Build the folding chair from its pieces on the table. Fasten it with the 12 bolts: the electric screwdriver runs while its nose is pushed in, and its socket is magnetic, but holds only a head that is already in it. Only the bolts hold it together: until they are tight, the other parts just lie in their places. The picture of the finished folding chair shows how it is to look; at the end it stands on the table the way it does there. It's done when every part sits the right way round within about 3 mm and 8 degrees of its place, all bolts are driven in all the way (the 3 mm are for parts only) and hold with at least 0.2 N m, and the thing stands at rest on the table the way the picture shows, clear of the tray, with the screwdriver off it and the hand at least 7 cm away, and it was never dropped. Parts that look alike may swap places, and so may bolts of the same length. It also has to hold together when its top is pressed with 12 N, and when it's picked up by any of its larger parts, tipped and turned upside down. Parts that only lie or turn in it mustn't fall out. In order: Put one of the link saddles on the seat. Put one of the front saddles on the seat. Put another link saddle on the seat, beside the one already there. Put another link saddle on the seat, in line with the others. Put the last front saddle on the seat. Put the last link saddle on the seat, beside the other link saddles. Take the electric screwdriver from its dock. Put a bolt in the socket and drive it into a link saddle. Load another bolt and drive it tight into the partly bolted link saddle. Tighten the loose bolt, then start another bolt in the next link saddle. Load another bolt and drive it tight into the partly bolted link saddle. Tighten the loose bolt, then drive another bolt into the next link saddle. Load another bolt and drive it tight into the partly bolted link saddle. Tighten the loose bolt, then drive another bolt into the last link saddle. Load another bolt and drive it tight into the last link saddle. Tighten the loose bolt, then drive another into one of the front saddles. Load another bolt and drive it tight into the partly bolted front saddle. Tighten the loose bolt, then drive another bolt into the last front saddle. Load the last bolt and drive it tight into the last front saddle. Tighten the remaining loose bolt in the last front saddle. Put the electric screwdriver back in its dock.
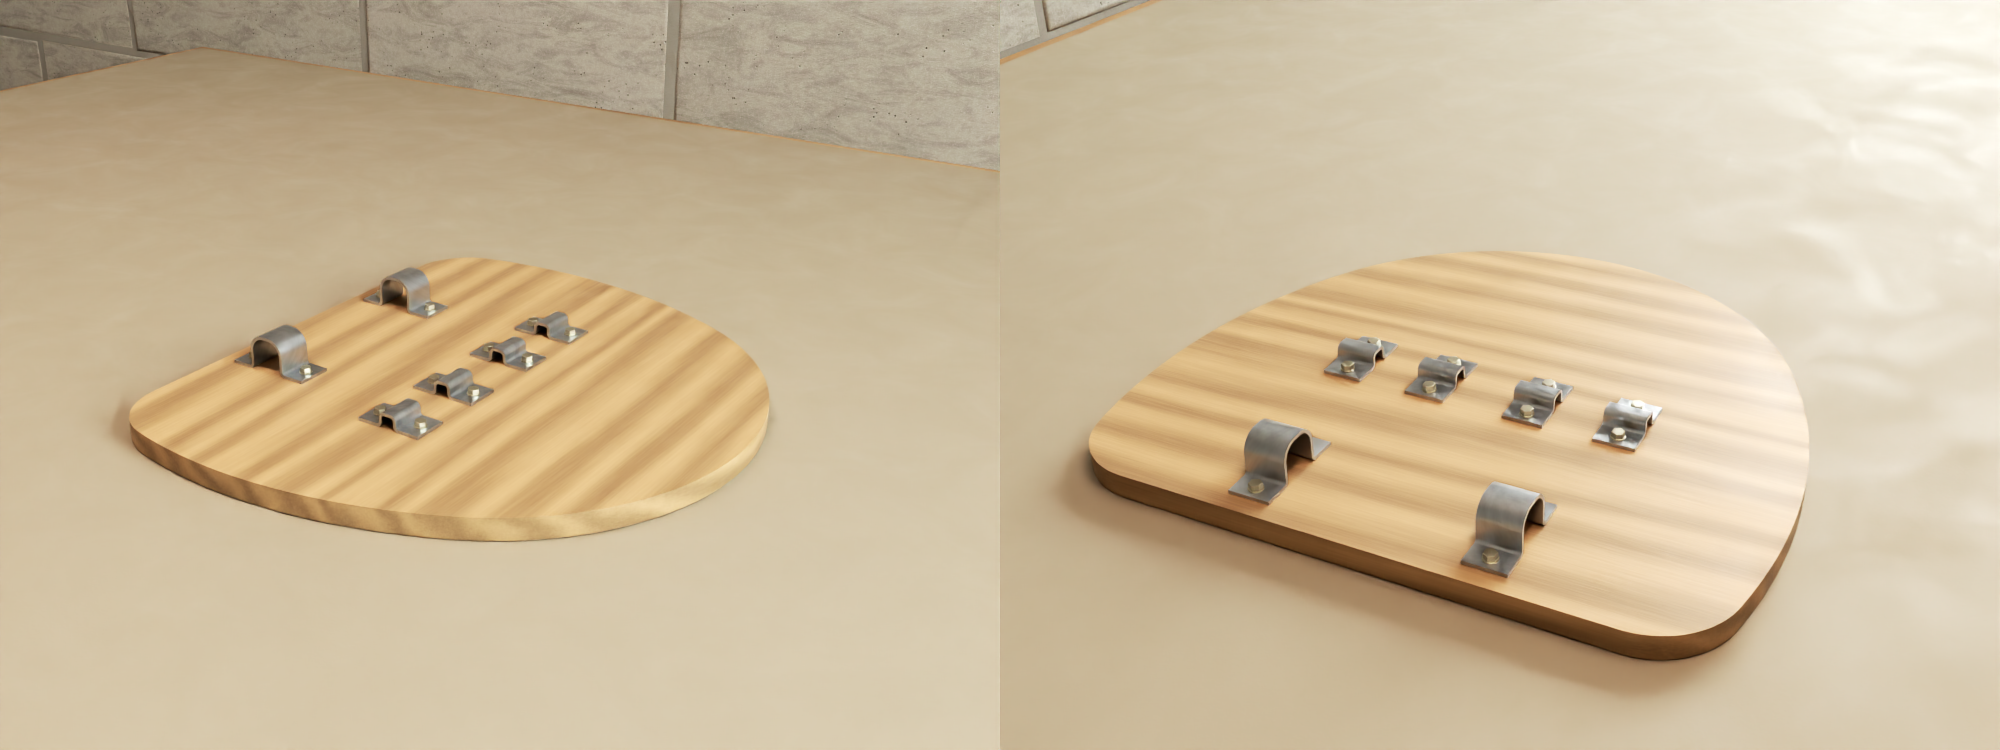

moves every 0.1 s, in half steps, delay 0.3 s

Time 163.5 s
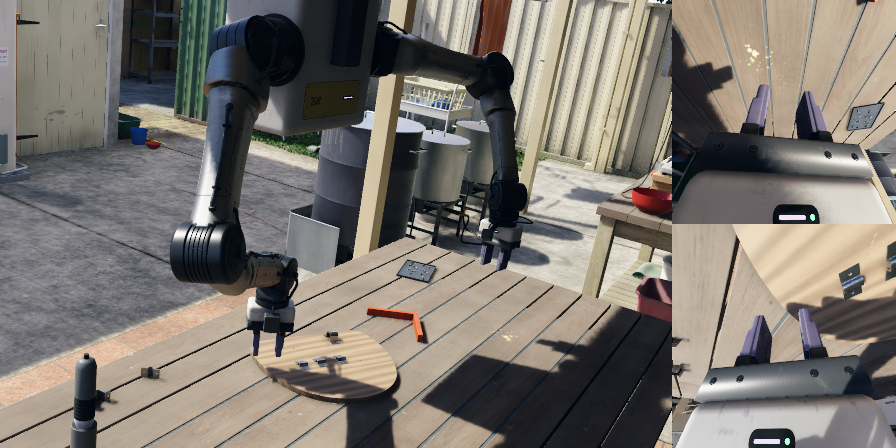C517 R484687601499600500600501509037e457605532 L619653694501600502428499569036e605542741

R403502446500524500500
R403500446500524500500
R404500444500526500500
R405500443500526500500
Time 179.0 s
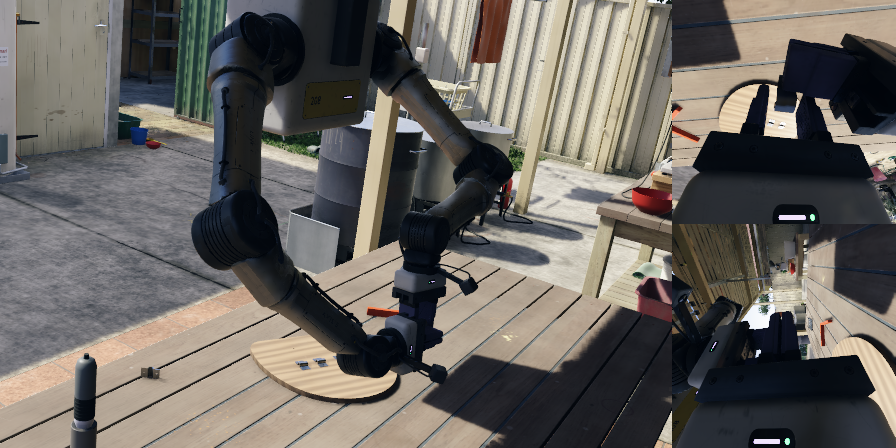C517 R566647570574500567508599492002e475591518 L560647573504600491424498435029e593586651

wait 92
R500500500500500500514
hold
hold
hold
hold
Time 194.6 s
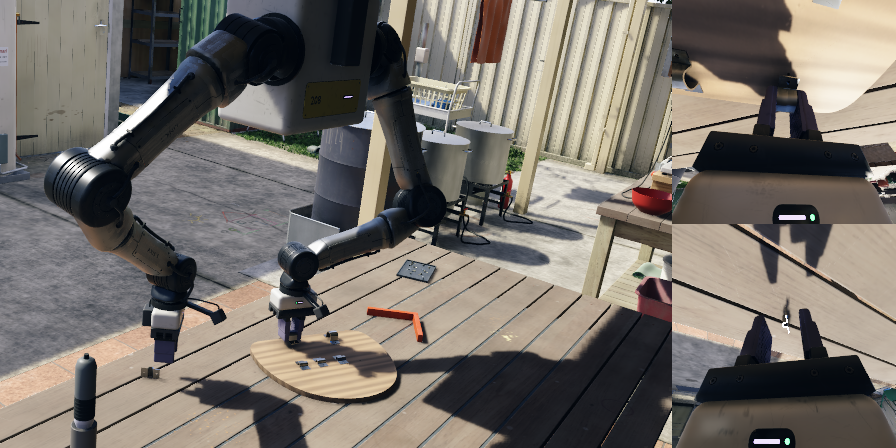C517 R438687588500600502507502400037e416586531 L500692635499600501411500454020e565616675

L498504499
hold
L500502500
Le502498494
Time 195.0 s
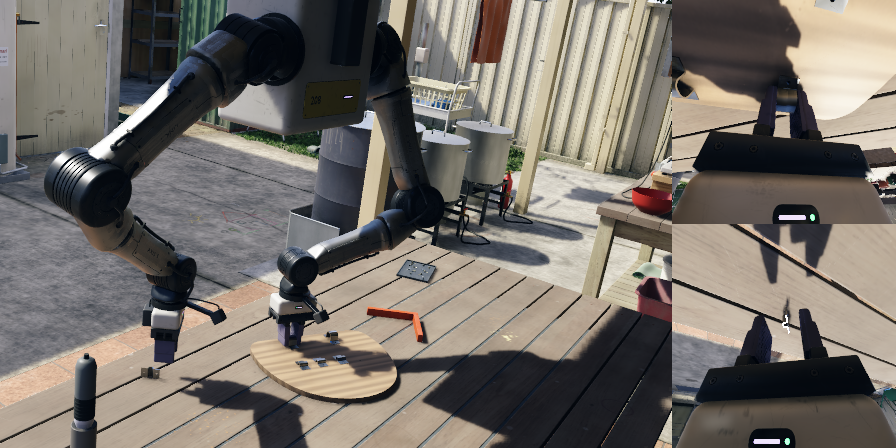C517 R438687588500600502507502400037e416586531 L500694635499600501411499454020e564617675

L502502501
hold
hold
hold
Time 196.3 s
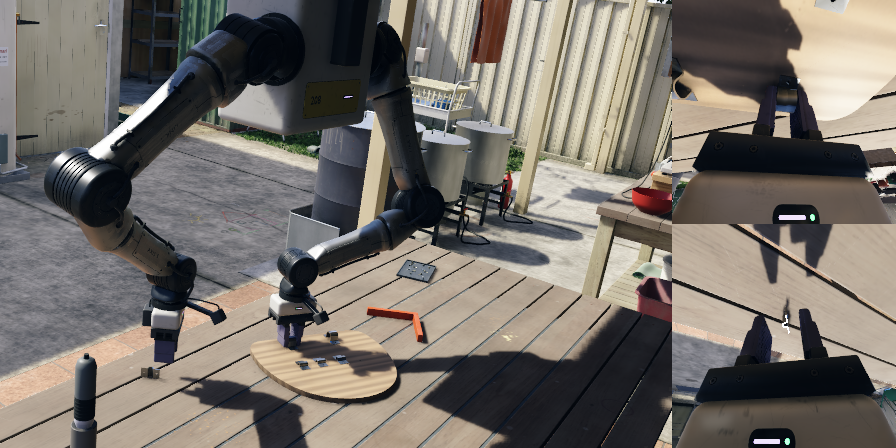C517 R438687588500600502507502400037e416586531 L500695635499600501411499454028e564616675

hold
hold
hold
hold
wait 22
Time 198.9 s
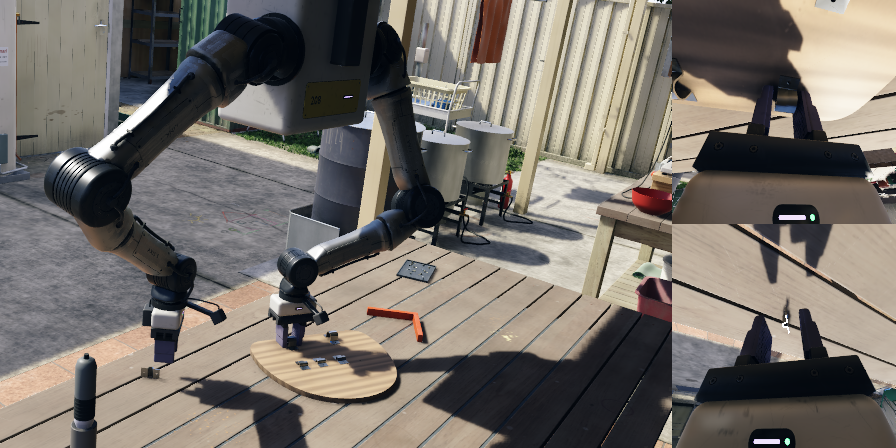C517 R438687588500600502507502400037e416586531 L500695635499600501411499454028e564616675

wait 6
R500500500500500500484
R500506500
R500516500500502500500
R501528498500504500500e510516507
R498536499500504500500
R500536500
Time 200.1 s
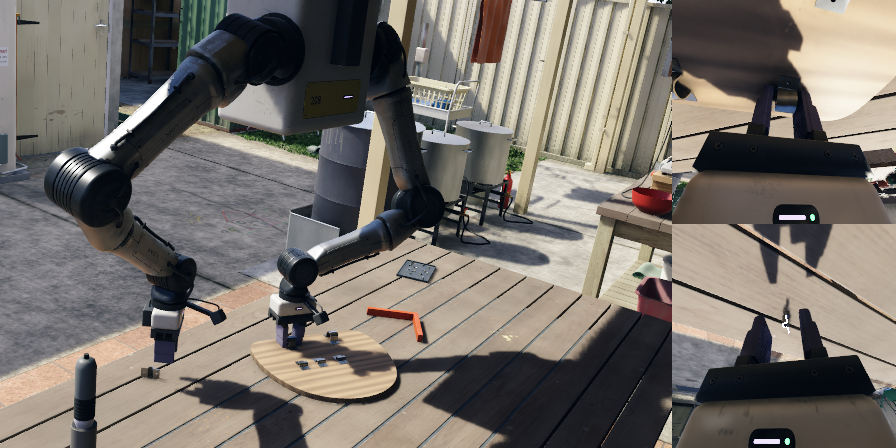C517 R438687588501600502507502400030e416587532 L500695635499600501411499454028e564616675

R499532502
R502524501
R502516501
R500508500
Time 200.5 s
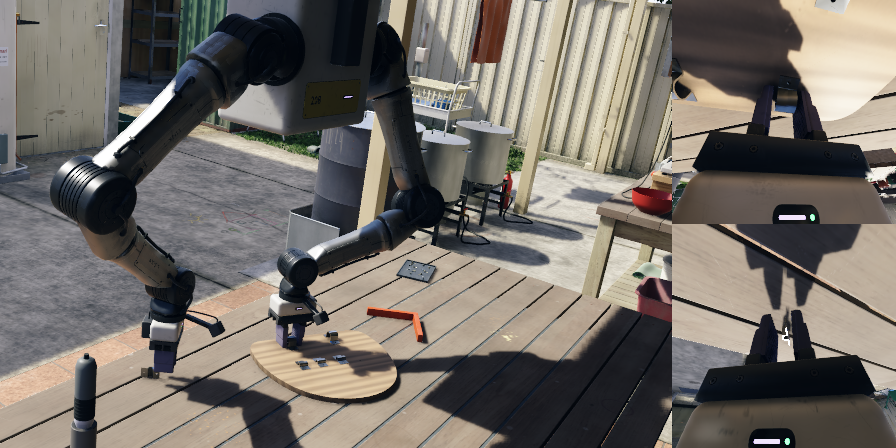C517 R438695588501600502505502400021e418591535 L500695635499600501411499454028e564616675

R500502500
hold
R500500500500502500480
R500500500
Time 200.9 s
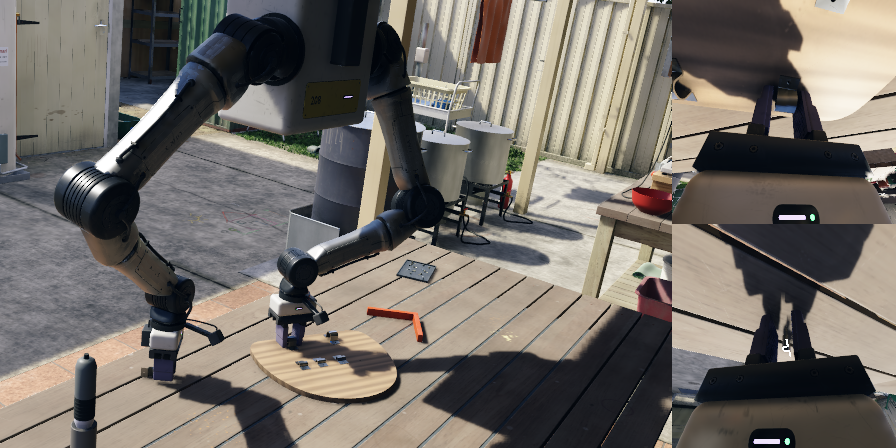C517 R438698588501600502505502400021e418592536 L500695635499600501411499454028e564616675

hold
hold
hold
hold
hold
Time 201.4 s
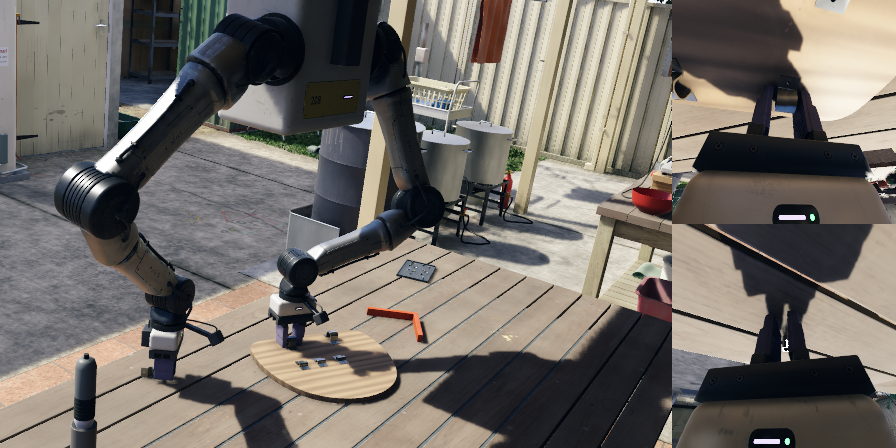C517 R438698588501600502504502400004e418592536 L500695635499600501411499454028e564616675

hold
hold
hold
hold
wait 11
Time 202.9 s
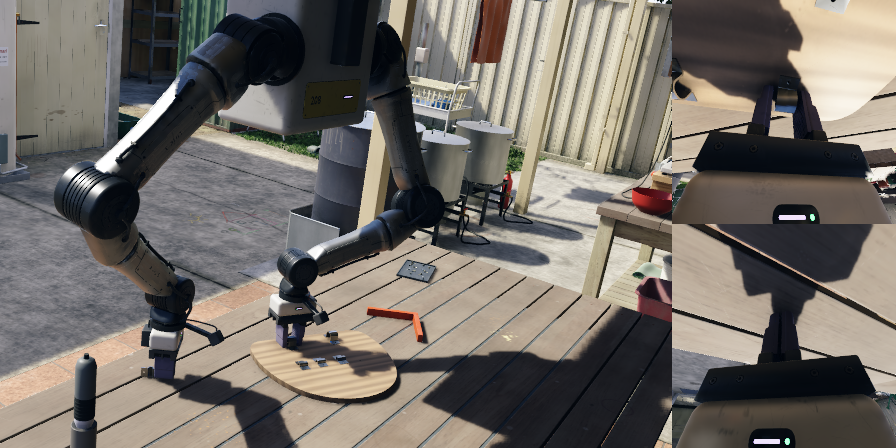C517 R438698588501600502504502400002e418592536 L500695635499600501411499454028e564616675

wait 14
L500500500
R500494500 L502494501
R498486499 L502486501
R498482499 L500476500
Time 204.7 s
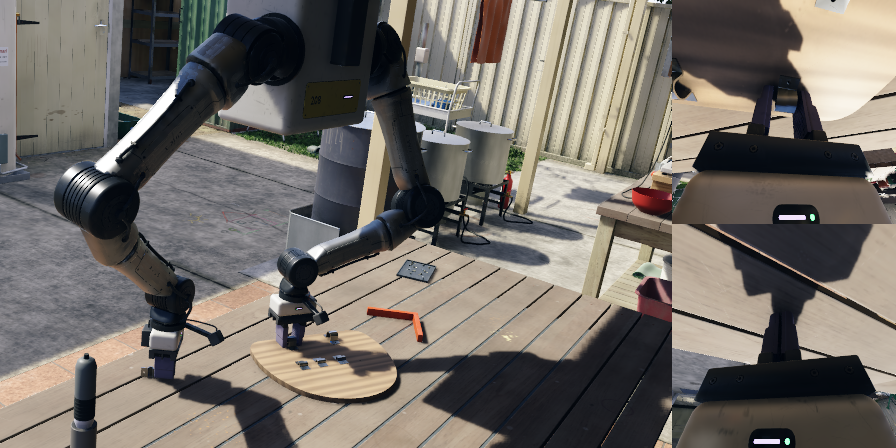C517 R438698588501600502504502400002e418592536 L500695635499600501411499454028e564616675

R500482500 L498468499
R510474500503500500500 L501470496500498500500
R524466501507504500500 L504474491499494502508
R547460498516508499500 L511466476495488506500
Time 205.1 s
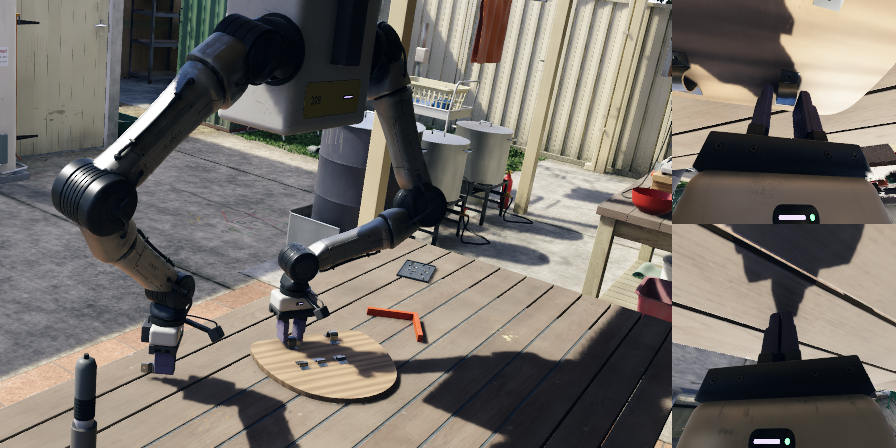C517 R438694588501600502504502400002e417590534 L500690635499600501411499454028e566616675

R565458497524512501500 L518452461491480511500
R582460495532514502500e537480455 L525442444488470519500e535484507
R590464494534516501500 L528438431487462523500
R596464493537516501500 L531434423488460526500
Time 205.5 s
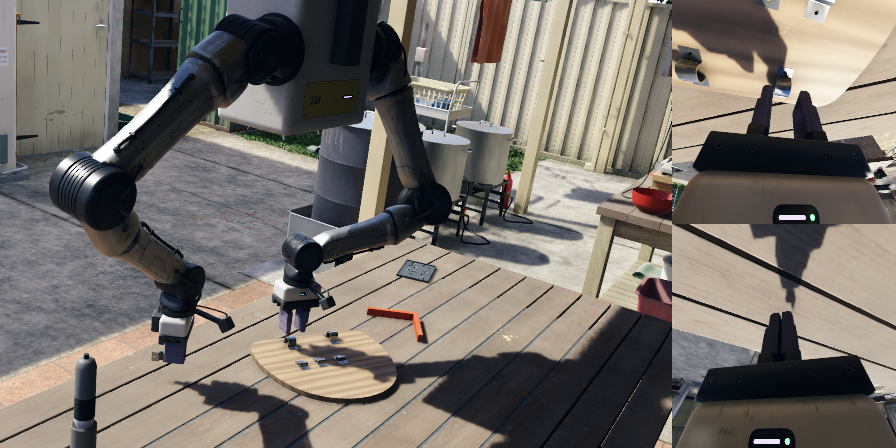C517 R446686588501599513498513401002e420586528 L502682630494600497416494446035e570614676

R598466494538516504500 L530430422488460529500
R599468495539516505500 L534430420488458529500e525484507
R602468498538516506500 L536430420490458530500
R601468497537516508500 L535430418493460532500
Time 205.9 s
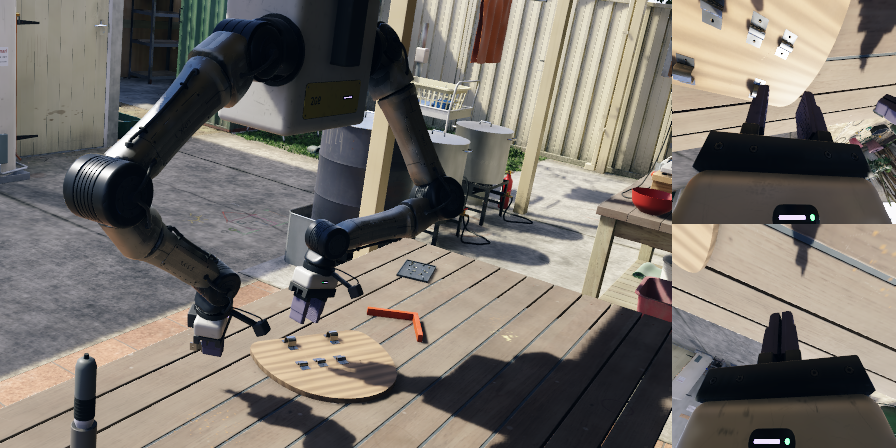C517 R466679586502593538487538408002e430583520 L509668615478596485438474426036e577611678

R598468497538516509500 L534432420494462534500
R595466495538516509500 L532438426496466532500e512490491
R596464493538514509500 L527446438495470529500
R596464493539512512500 L520458455497478520500
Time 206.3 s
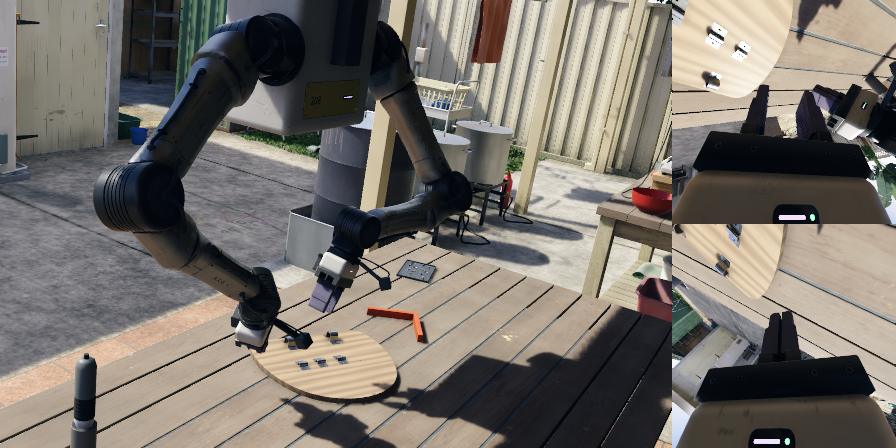C517 R488672586504579561474560424002e443582514 L517653598463588471470459414036e580608678

R595462495539512512500 L513474473499486514500
R586464496536510510500 L507486485
R576468496531508509500e541520509
R555478497522506507500
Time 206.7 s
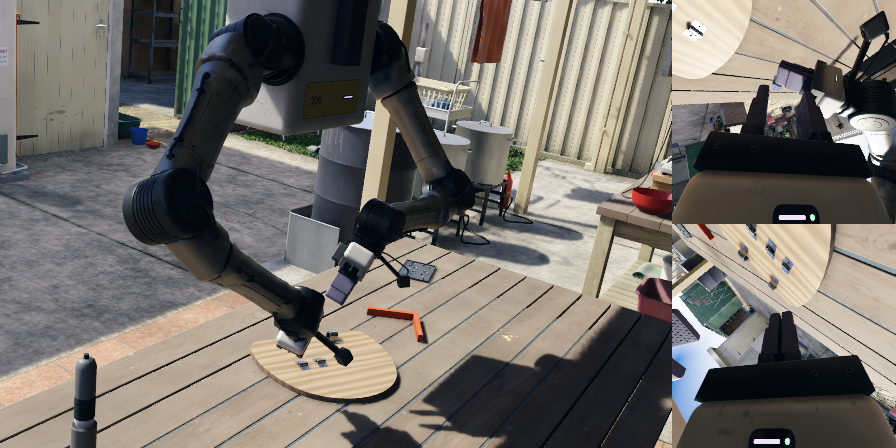C517 R508664584505559580463576446002e453585514 L522644588455581462492455411036e581607677

R538486496514504505500
R518494499508502503500
R506498499
hold
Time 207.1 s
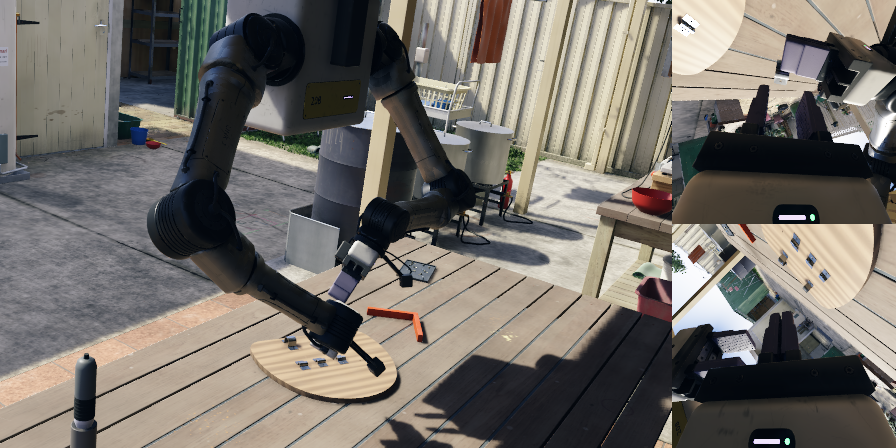C517 R521658584506545589457582462002e460589516 L522643587455581462493454411036e581607676

hold
hold
hold
hold
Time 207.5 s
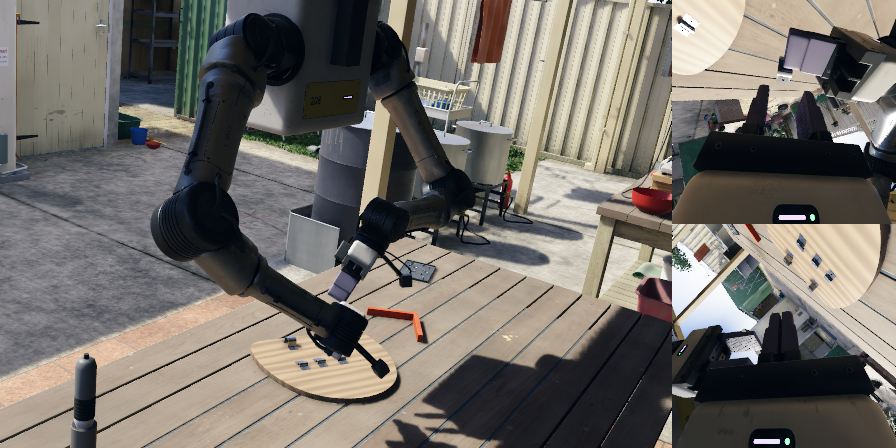C517 R522658583506544590456582463002e460589516 L522643587455581462493454411036e581607676

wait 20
L498502499
L497506498
L492512494499498502500
L487522490
L481528488
L481528485e484508485
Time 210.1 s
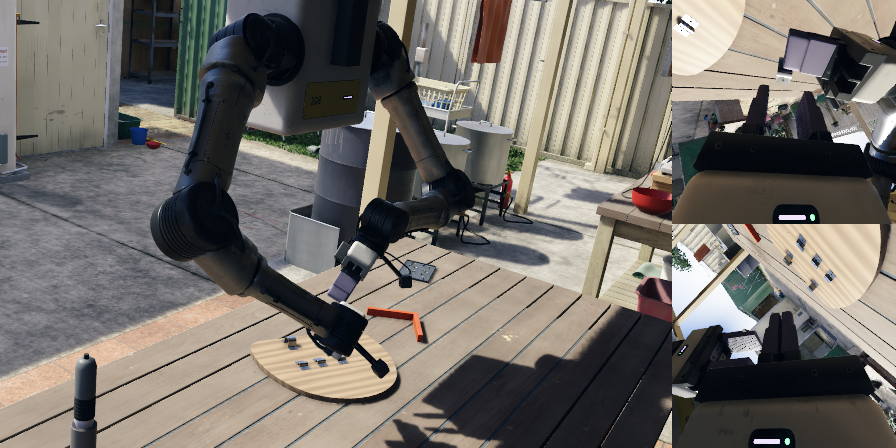C517 R522658583506544590456582463002e460589516 L522644587455581462493454411036e580608676

L484526488
L490520490
L492516494
L495510496
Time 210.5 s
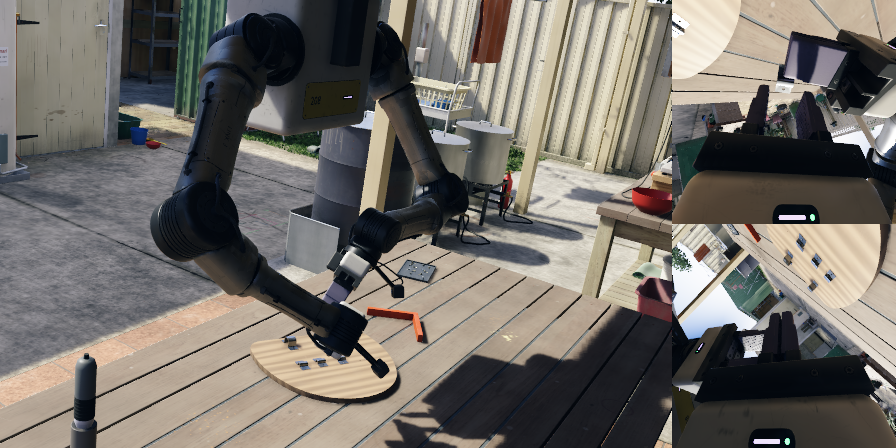C517 R522658583506544590456582463002e460589516 L518650584455580461494454411036e577610674

L496506499
hold
L500500500
L501498498500500500464
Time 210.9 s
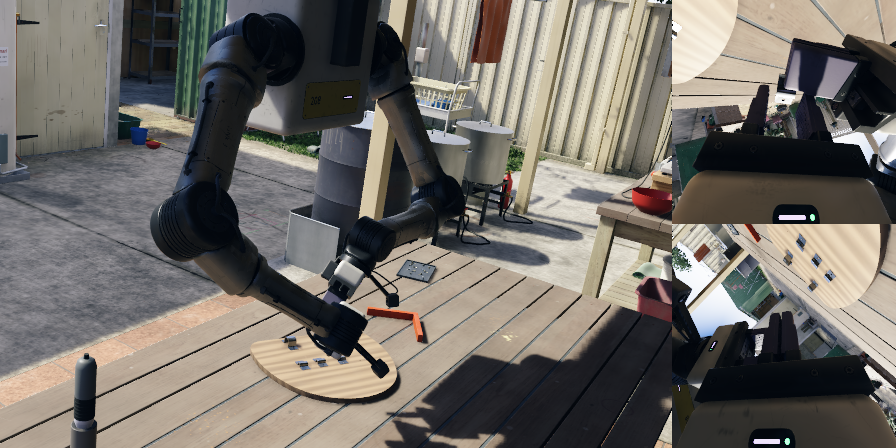C517 R522658583506544590456582463002e460589516 L517653583455580461494454411036e575611673

hold
L500500500
hold
hold
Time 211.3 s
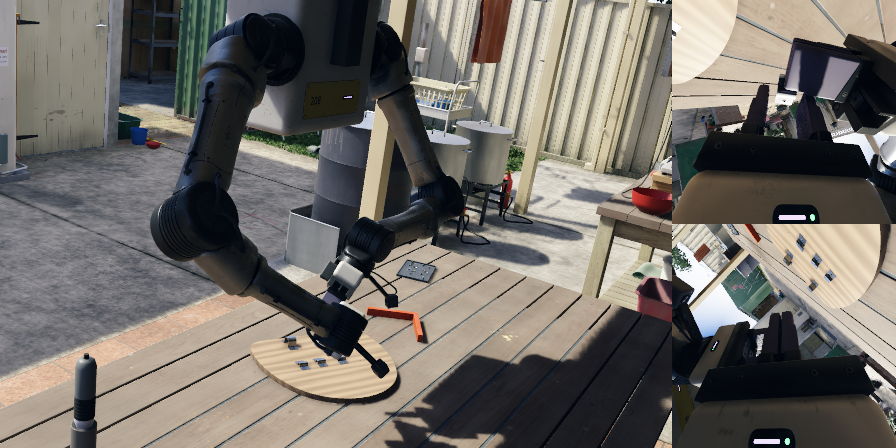C517 R522658583506544590456582463002e460589516 L516653583455580461494454411036e575611673

hold
hold
hold
hold
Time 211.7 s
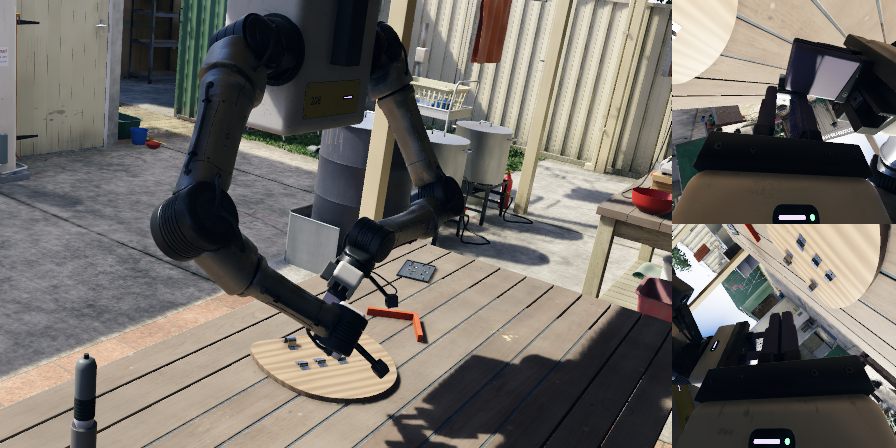C517 R522658583506544590456582463002e460589516 L516653583455580461494454411020e575611673

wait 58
R500500500500500500515
R500500500500500500514
hold
hold
hold
hold
R501498496 L503496502
R500494487 L507488508
R499488474 L514484518500502497500
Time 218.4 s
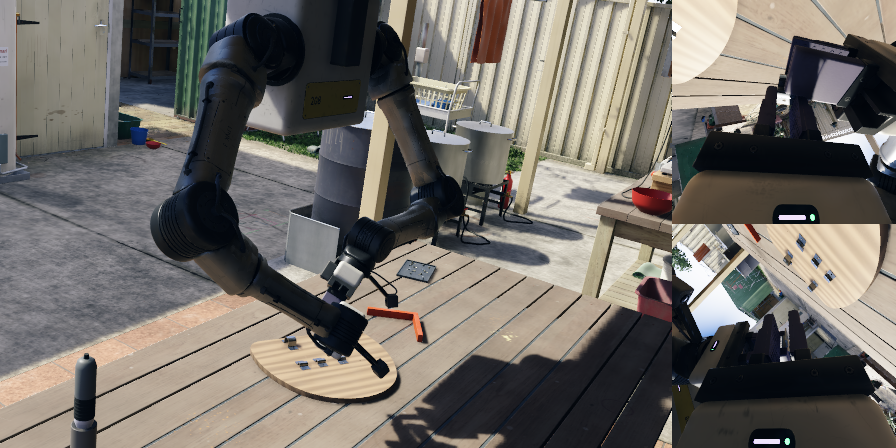C517 R522658583506544590456582463016e460589516 L516653583455580461494454411020e575611673

R496482462 L520486533500508493500
R487480445496500499540 L528498552502516484500e537480528
R480474437495496494500 L529522567501524476500
R467474434490492487500 L529546577504532468500
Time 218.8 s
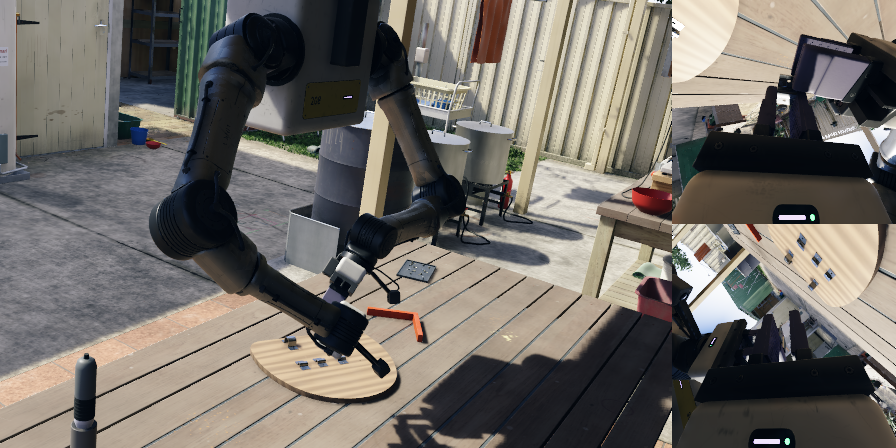C517 R522656580506544590456582463016e459587514 L518651586455581462492454412020e578609676

R449480438483488482500 L527562586507540465500e529482525
R429484441477484477500 L528566589508542466500
R417486441472480474500 L529566590510542467500
R411488442469476471500 L528564589512544469500e519484515
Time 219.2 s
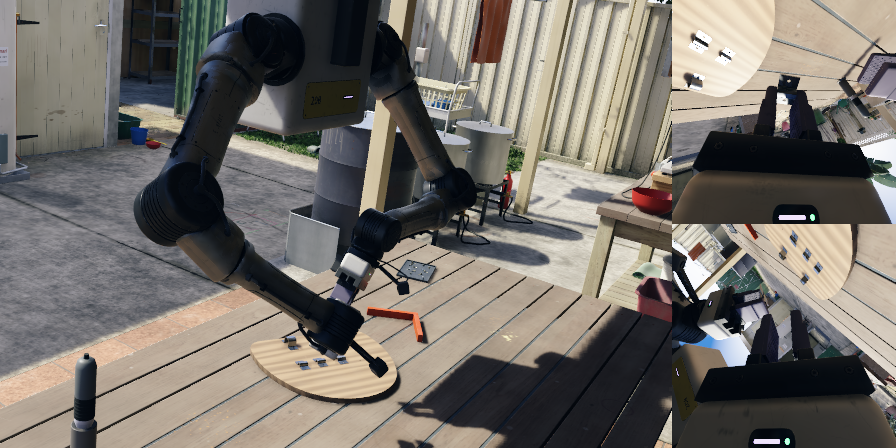C517 R516651567506549587463582456028e450578510 L524657600465589471467459415020e585605682

R409488441469474471500 L529564587513546470500
R413488439471472473500 L530564583515544471500
R411490442471470475500 L526562581515540474500e506496502
R408490442470470477500 L519550567513534480500
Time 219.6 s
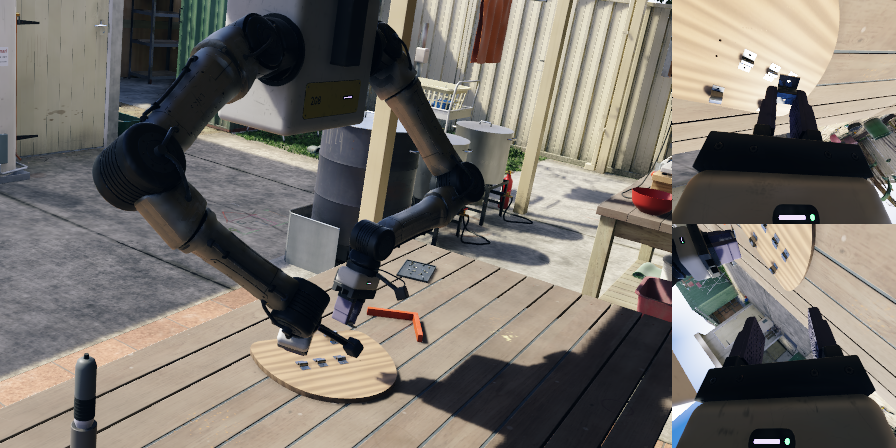C517 R498649554504565576487575436057e435563507 L529670619481597487433477429020e589602686

R408490439469470478500 L516532548511524486500
R409488438469468481500 L509518527508514493500
R409486438471466483500 L504508511
R409486438469466484500
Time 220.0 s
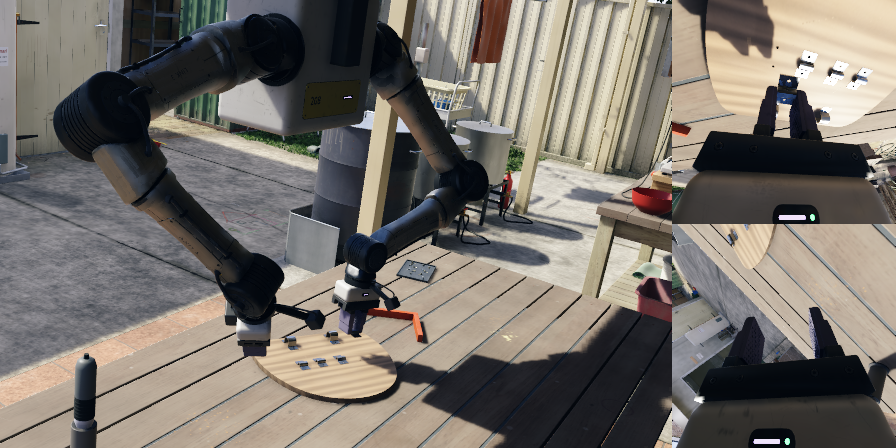C517 R479647541503580560516559421057e423546507 L534682634496600500414496450020e589602687

R408486439471464485500
R408488439470462487500
R411488439470462490500e474442521
R411486439470464493500
